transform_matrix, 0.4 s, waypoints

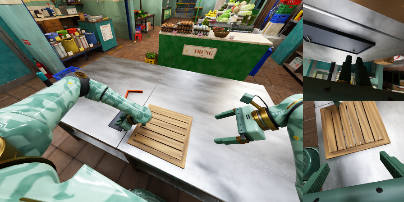R 461 -136 192, 1 59 -81, 100 -3 -1, 110. L 385 341 44, -13 78 -61, -99 -16 0, 10. Base. Head 23 46. Camera 162 32 561, 64 27 -72, 39 -92 0
right matrix: 0.028 1.000 0.012 0.461 0.809 -0.029 0.587 -0.136 0.587 -0.006 -0.810 0.192; gripper: 0.110
left matrix: 0.095 -0.987 -0.127 0.385 -0.605 -0.159 0.780 0.341 -0.790 0.002 -0.613 0.044; gripper: 0.010
base: 0.000 0.000 0.000
head: 0.404 0.796

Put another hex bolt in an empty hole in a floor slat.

right matrix: 0.028 1.000 0.012 0.461 0.809 -0.029 0.587 -0.136 0.587 -0.006 -0.809 0.192
left matrix: 0.110 -0.985 -0.130 0.378 -0.607 -0.170 0.776 0.377 -0.787 -0.007 -0.617 0.018
head: 0.406 0.795
